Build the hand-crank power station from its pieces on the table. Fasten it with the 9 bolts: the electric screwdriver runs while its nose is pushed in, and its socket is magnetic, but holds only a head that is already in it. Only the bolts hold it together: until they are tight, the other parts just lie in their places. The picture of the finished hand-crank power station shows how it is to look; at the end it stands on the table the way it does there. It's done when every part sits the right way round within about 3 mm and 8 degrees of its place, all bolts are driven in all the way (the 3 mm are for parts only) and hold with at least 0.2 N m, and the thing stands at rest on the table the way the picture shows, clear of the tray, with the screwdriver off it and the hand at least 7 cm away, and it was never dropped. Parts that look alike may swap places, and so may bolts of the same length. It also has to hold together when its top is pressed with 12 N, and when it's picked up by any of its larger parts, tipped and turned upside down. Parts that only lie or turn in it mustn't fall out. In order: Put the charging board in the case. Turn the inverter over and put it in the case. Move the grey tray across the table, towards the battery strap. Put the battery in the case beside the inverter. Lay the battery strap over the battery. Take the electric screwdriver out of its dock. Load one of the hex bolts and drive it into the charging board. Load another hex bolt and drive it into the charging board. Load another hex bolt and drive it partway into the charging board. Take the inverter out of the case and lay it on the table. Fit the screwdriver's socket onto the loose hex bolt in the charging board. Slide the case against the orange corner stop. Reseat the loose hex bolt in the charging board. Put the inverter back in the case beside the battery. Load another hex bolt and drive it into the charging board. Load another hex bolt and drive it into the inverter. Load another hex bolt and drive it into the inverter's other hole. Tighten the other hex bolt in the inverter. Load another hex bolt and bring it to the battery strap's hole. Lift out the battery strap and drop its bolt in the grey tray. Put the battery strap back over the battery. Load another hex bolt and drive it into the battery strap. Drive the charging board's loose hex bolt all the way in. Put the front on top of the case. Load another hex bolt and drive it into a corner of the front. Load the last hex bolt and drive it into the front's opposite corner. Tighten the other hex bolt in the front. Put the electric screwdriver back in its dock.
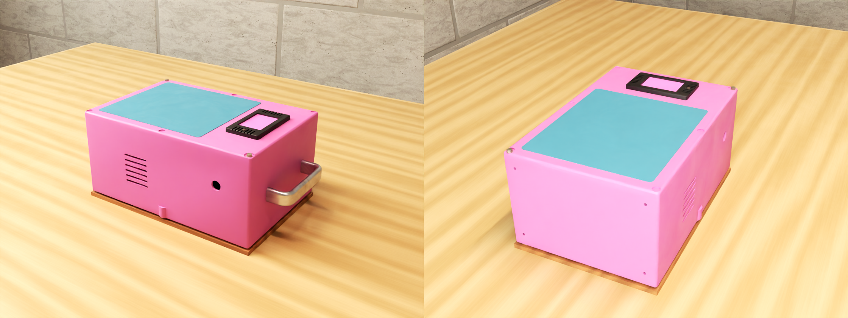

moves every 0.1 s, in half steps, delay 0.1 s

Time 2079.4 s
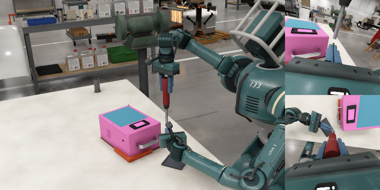C522 R519627575497600498432500573034e542586647 L519671575486508599599499514002e582669470

L500498508
hold
hold
hold
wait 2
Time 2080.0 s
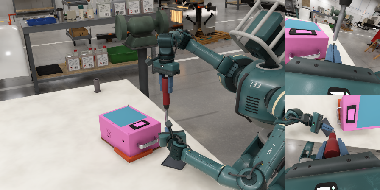C522 R519627575497600498432500573034e542586647 L519671576486508599599500514002e581669471

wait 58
R500500500
R500506504
R502512504
R502512504
R500510502
